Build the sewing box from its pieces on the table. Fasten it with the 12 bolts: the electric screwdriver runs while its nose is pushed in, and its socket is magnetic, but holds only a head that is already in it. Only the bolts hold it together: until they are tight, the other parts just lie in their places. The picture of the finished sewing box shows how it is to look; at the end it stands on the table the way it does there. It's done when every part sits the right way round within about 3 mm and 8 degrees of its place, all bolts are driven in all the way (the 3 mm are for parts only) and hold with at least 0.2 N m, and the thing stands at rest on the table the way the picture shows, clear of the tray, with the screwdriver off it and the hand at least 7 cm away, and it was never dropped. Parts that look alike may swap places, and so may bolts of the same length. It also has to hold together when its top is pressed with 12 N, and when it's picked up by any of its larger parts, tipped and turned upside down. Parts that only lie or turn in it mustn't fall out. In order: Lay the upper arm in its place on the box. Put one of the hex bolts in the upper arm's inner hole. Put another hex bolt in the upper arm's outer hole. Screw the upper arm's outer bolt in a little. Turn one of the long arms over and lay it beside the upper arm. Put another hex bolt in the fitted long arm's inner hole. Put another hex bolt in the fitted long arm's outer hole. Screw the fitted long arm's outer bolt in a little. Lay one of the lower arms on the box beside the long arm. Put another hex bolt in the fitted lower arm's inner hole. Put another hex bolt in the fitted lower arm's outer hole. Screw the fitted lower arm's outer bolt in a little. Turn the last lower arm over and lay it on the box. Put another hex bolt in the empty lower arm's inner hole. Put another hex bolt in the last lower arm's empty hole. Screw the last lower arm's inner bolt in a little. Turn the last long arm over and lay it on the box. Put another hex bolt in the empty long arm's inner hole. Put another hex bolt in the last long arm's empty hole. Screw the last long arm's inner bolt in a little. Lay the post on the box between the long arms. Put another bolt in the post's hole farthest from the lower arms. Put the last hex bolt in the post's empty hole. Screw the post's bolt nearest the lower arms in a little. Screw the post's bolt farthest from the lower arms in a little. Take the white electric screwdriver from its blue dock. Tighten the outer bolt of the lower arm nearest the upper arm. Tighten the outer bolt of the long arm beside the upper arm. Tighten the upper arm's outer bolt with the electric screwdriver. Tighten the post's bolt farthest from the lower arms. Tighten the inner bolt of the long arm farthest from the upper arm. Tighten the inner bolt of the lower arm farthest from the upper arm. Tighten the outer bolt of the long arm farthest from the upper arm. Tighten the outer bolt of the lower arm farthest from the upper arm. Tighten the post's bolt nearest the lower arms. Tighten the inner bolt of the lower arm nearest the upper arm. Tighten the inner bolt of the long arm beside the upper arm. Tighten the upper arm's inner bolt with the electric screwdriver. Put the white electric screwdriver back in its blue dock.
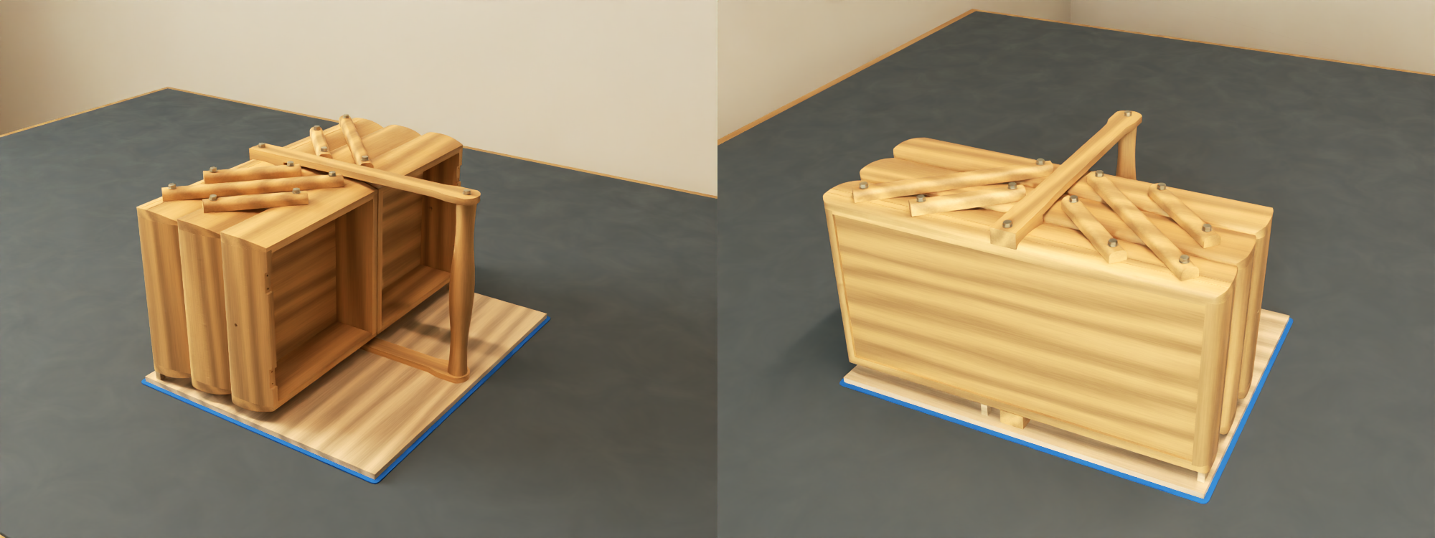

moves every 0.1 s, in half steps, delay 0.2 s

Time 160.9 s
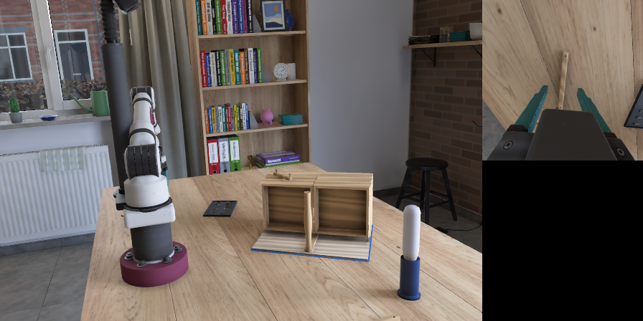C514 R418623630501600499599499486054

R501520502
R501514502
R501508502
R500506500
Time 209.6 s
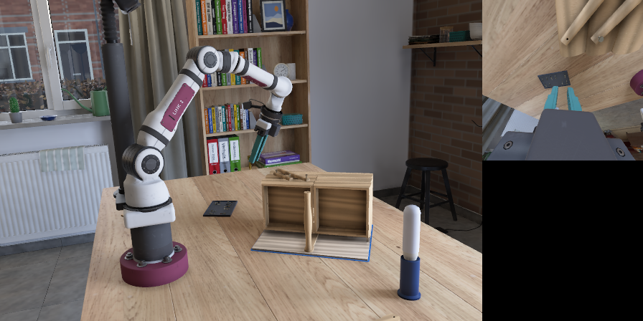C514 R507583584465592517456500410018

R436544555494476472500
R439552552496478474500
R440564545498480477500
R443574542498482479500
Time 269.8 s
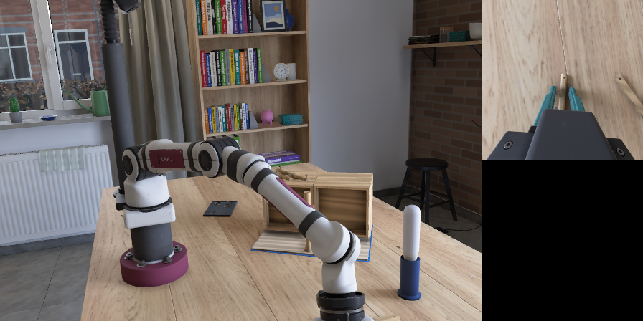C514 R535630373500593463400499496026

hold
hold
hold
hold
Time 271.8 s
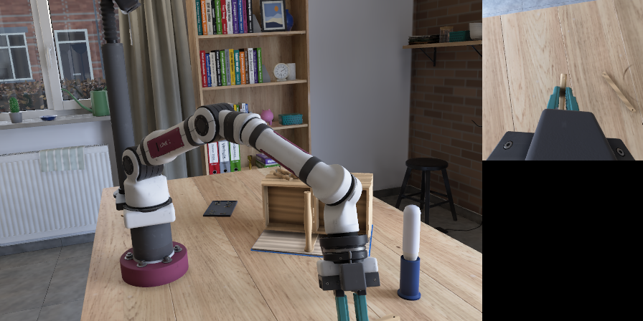C514 R538609377502592461400502499011

R548460591504496500500
R542464595504494500500
R536466598504492500500
R536472598504492500500
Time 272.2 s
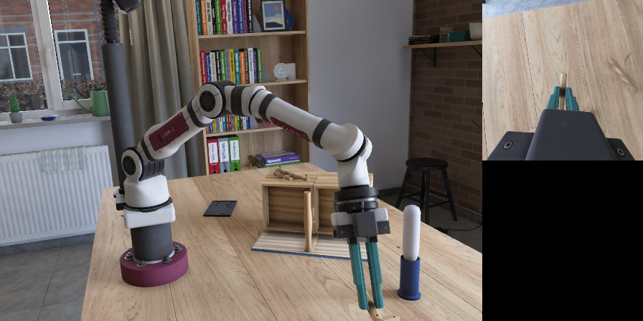C514 R548595396503592462400503499011

R538480597503492503500
R536482602503492501500
R533480607504492500500
R526480610505492502500
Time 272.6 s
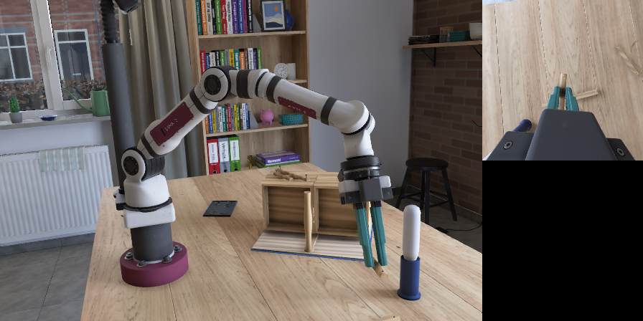C514 R555589413505593463400503494011

R520480610503490503500
R519480609503490501500
R518484607503490501500
R514484606503490503500
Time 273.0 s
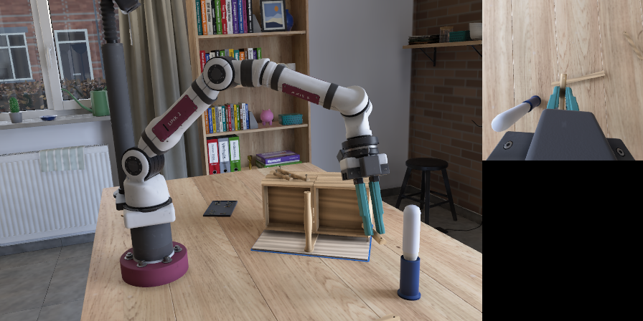C514 R562584438507593465401502487011

R509482606503488503500
R507488605503488501500
R504494604503490501500
R505496606503490501500
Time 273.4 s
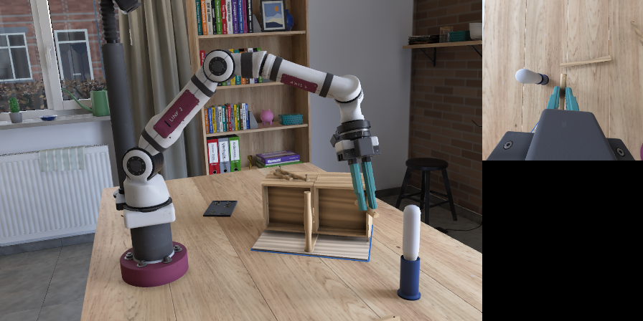C514 R565580460508594466402501479011

R503496606501488502500
R501496607501488502500
R497498608503488501500
R491498609503488501500
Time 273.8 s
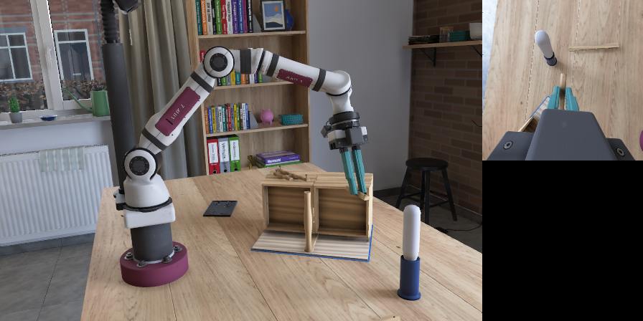C514 R566579482510594467404500471011

R485500609501488502500
R482500612501488502500
R480500613500488500500
R475502613502490499500
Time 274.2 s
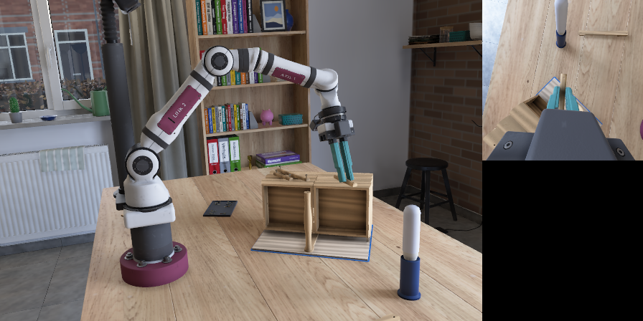C514 R565578502512594468407500464011

R471504608503490501500
R467502603501490502500
R466502599500490500500
R465504597500492500500
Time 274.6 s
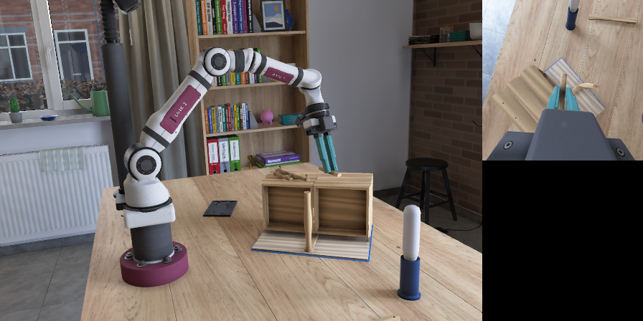C514 R560579525515594468410500457011

R463508596500494500500
R464514585
R471520569500500500500
R479526545
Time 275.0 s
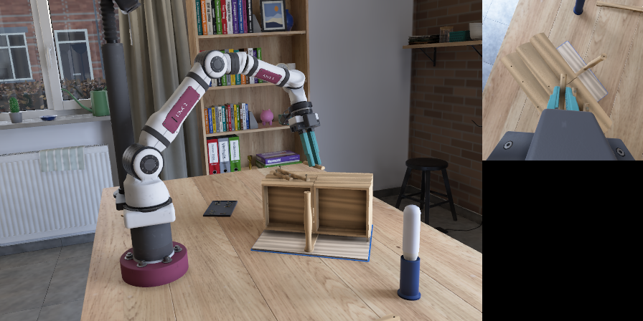C514 R553579546517593468412499452011

R485524523498502501500
R493516509
hold
hold
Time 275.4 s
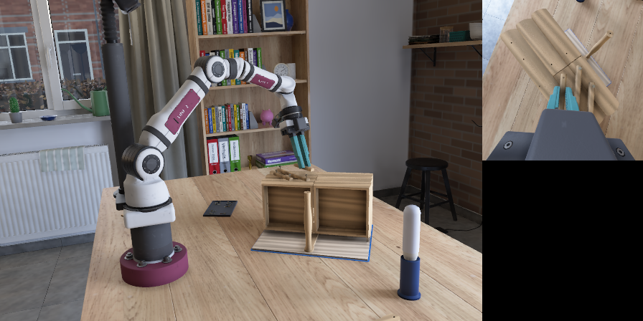C514 R547584558517593467412499452011

hold
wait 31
R500506500
R498512501
R497512499
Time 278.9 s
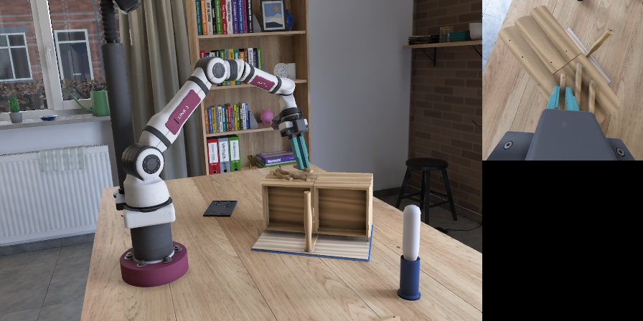C514 R547584558517593466412498452011

R497508499
R499506498
hold
R500502500
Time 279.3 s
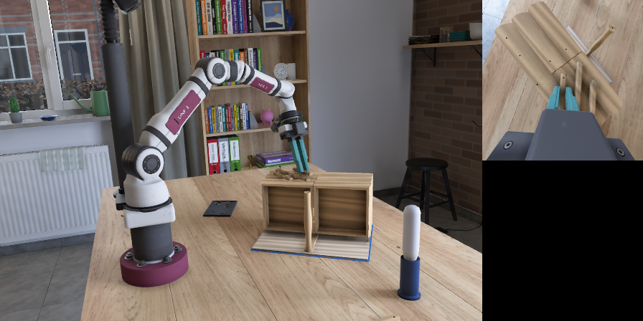C514 R546587558517593466412498452011

R498504501500500500515
R498504501500500500509
hold
hold
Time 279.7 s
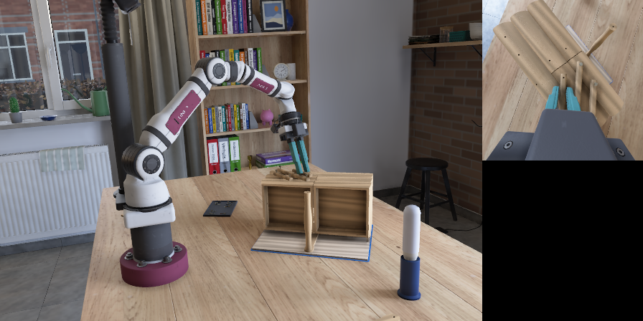C514 R546587558517593466412498452015

hold
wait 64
R500496500
R500492500
R498478501504500499500
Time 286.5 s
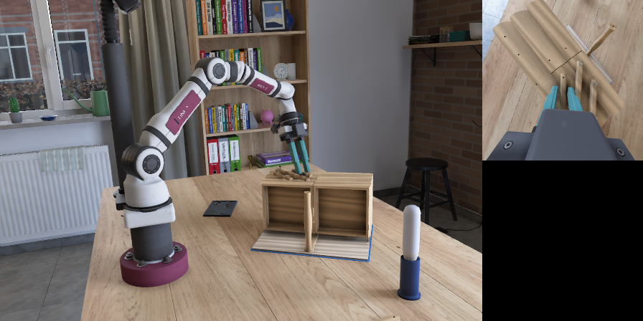C514 R546588558517593466412498452020

R495460504506498498500
R475452525509490496500
R451452549513480495500
R436464566512476497500
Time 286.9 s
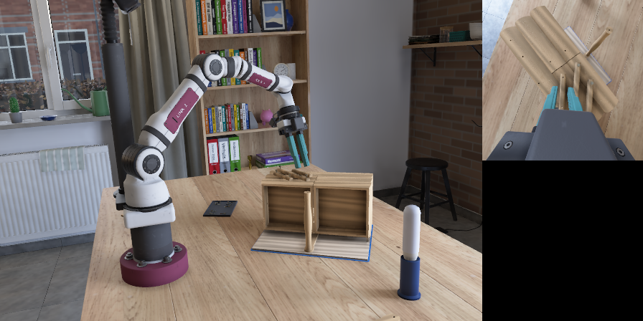C514 R545582559518593469413501451020

R432478574511474500503
R428490575510472503500
R423498577510472503495
R420504576510472503500
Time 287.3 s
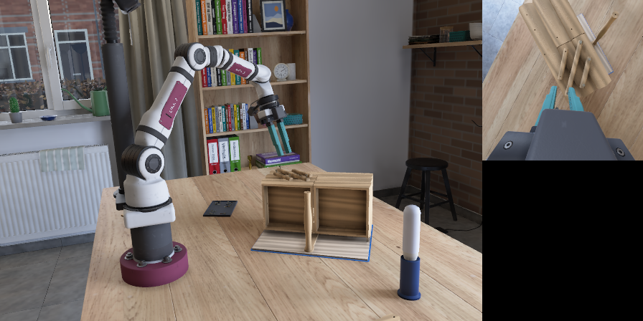C514 R534575571525595480422507438023

R420510574509472505500
R419516573507472506500
R417522569507474506500
R416528565507474506500
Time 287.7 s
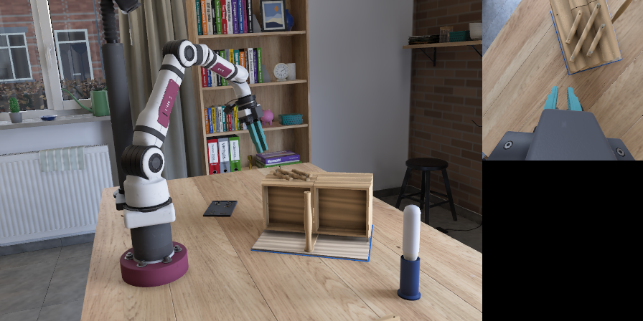C514 R518575587526596491436510424018

R413532564505474507500
R416538559503476507500
R418542554503478507500
R421552550502478510500
